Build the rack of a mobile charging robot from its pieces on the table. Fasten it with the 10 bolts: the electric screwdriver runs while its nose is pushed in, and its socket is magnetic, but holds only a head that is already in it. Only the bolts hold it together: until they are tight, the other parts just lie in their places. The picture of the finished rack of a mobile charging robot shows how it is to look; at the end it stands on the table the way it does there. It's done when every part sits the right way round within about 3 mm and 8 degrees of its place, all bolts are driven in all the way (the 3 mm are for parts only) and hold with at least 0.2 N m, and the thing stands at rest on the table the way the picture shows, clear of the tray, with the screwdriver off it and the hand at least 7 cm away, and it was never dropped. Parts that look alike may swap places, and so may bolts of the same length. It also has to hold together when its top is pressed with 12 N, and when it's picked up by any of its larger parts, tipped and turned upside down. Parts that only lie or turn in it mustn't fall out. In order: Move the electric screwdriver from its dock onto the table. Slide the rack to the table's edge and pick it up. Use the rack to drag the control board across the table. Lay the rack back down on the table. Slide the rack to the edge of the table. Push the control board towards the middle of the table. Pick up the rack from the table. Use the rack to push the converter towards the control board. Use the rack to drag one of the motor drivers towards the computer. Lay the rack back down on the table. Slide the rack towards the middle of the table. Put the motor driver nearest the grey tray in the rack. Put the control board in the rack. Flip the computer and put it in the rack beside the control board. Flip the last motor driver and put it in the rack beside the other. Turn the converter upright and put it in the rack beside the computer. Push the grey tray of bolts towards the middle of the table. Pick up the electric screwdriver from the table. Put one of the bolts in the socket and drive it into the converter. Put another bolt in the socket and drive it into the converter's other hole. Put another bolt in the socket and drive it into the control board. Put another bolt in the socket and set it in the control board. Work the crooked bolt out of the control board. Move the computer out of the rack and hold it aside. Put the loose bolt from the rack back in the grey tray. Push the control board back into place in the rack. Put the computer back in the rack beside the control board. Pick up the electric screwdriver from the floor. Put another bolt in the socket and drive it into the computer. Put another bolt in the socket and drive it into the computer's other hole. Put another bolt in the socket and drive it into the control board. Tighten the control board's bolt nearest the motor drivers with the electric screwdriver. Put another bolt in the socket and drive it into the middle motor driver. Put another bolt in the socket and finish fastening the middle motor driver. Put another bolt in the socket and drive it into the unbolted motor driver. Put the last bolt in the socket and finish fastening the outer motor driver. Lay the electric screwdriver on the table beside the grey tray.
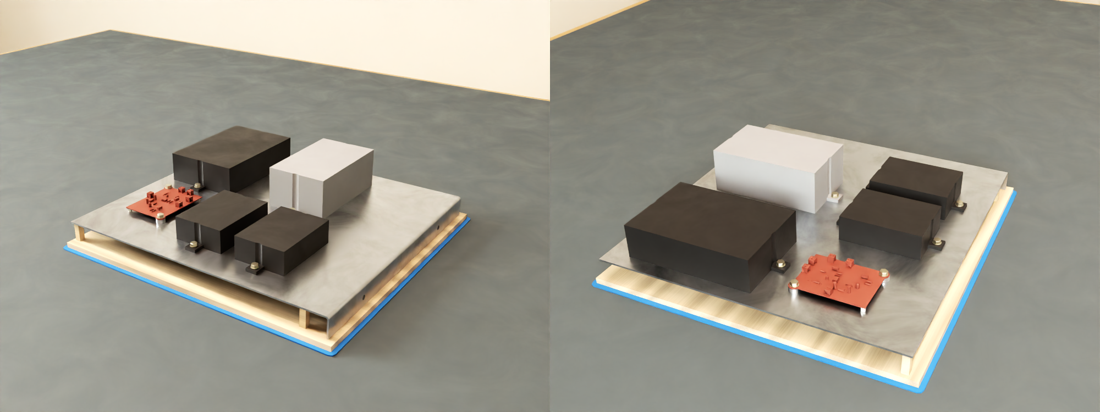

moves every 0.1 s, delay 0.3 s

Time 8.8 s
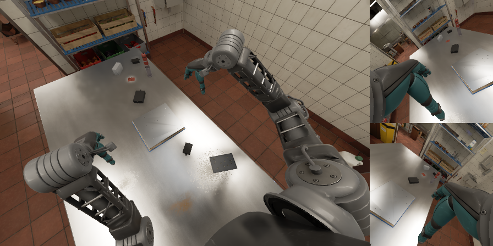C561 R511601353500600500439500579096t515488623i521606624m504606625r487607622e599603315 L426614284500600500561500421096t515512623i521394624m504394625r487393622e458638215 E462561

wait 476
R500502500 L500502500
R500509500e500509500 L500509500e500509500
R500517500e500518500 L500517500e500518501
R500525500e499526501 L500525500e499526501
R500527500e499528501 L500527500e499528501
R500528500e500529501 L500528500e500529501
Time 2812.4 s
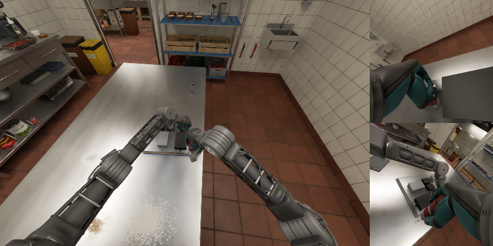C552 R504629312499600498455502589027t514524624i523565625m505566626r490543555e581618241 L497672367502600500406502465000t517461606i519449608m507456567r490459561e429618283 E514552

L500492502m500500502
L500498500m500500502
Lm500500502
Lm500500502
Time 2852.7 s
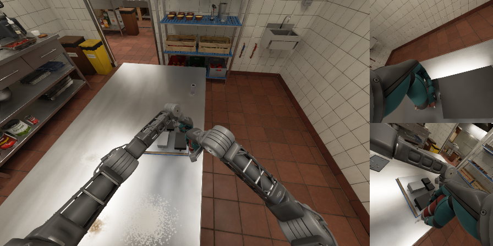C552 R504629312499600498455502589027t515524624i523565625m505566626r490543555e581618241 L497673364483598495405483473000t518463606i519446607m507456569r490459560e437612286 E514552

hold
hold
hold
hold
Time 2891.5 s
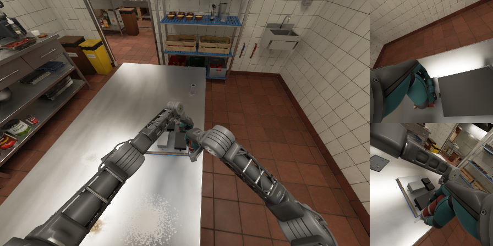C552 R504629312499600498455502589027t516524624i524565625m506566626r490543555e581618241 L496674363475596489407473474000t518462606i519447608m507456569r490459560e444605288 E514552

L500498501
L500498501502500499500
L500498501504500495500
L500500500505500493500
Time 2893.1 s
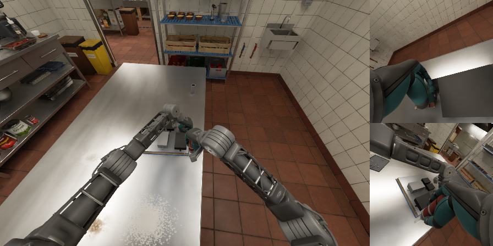C552 R504629312499600498455502589027t516524624i524565625m506566626r490543555e581618241 L497673364485599497405485473000t518462606i520447608m507456569r490459560e435614286 E514552

hold
hold
L500501500
hold
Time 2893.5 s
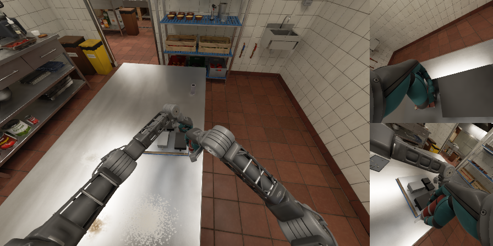C552 R504629312499600498455502589027t516524624i524565625m506566626r490543555e581618241 L497673364485599497405485473000t518462606i520447608m507456569r490459560e435614286 E514552

Lt499498499i500502499
hold
L500500501
hold
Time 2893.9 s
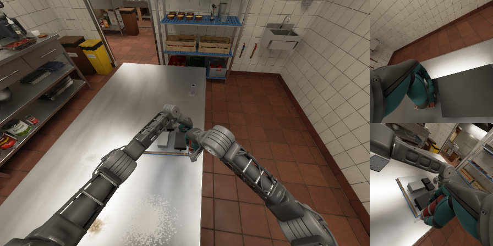C552 R504629312499600498455502589027t516524624i524565625m506566626r490543555e581618241 L497673364485599497405485473000t518462606i519447608m507456569r490459560e435614285 E514552

Lt500498499
hold
hold
hold
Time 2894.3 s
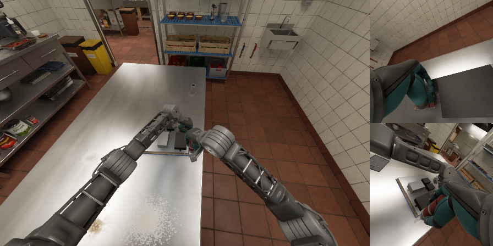C552 R504629312499600498455502589027t516524624i524565625m506566626r490543555e581618241 L497673364485599497405485473000t518462606i519447608m507456569r490459560e435614285 E514552

hold
hold
hold
hold
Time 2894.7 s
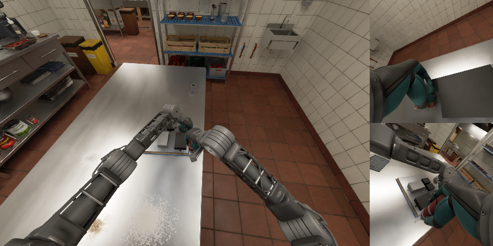C552 R504629312499600498455502589027t516524624i524565625m506566626r490543555e581618241 L497673364485599497405485473000t518462606i519447608m507456569r490459560e435614285 E514552

L500501501
L500502501
hold
hold
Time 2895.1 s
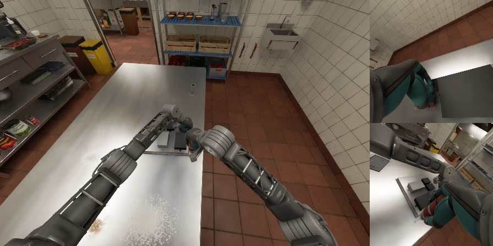C552 R504629312499600498455502589027t516524624i524565625m506566626r490543555e581618241 L497673364485599497405485473000t518462606i519447608m507456569r490459560e435614285 E514552

hold
hold
hold
hold
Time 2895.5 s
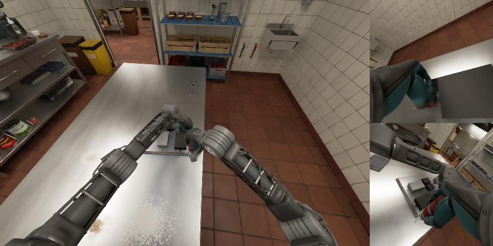C552 R504629312499600498455502589027t516524624i524565625m506566626r490543555e581618241 L497674364485599497405485473000t518462606i519447608m507456569r490459560e435614286 E514552

hold
hold
hold
hold
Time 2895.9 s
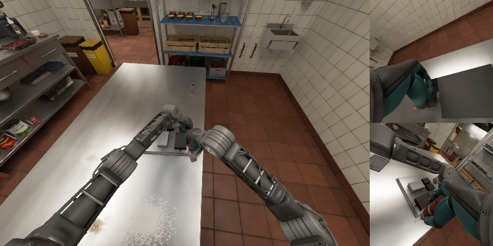C552 R504629312499600498455502589027t516524624i524565625m506566626r490543555e581618241 L497674364485599497405485473000t518462606i519447608m507456569r490459560e435614285 E514552

hold
hold
L499501500
hold
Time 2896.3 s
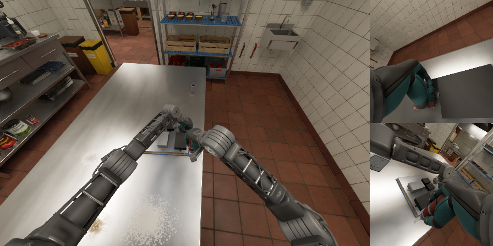C552 R504629312499600498455502589027t516524624i524565625m506566626r490543555e581618241 L497674364485599497405485473000t518462606i519447608m507456569r490459560e435614285 E514552

hold
hold
hold
hold
